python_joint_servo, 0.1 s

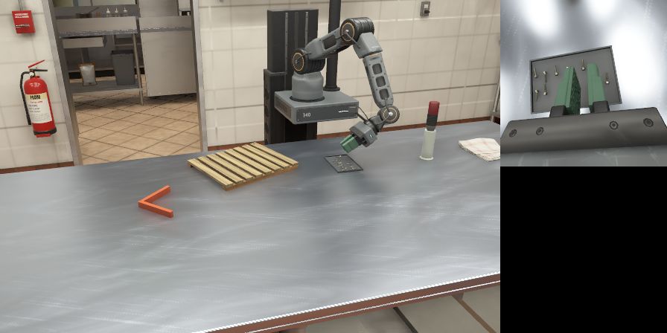R joints -18 56 97 -55 70 -27, 492 -11 59, -5 -82 -57, -100 6 0, 13. Torso joints 496. Base. Camera 1879 -716 638, -89 22 -40, 25 97 -2
arm.servo_j([-0.314, 0.973, 1.686, -0.969, 1.214, -0.479])
arm.gripper.move(0.013)
torso.move(0.496)
base.move(0.000, 0.000, 0.000)

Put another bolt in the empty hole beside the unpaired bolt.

arm.servo_j([-0.340, 1.028, 1.648, -0.988, 1.230, -0.461])
